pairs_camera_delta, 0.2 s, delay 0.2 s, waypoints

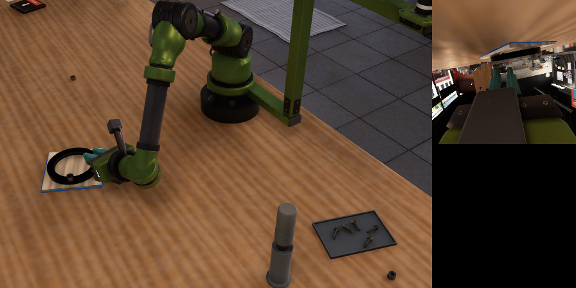R -288 30 1150, -66 -12 75, -71 44 -55, 15. Camera 802, 0 -78 -63

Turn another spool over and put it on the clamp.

position x=-3 y=+9 z=+10 rotation rx=+0.0 ry=+0.0 rz=+0.0 grip=-6
